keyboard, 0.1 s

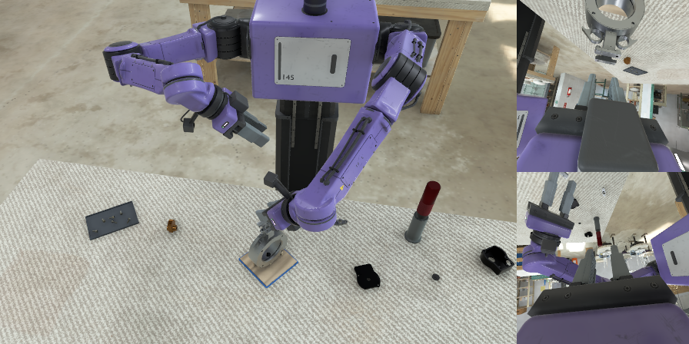R -11 593 695, 69 71 10, -14 -1 99, 30. L 2 786 631, -46 71 54, -75 1 -66, 27. Camera 1008, -2 72 70, 100 3 0

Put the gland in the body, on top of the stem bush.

-
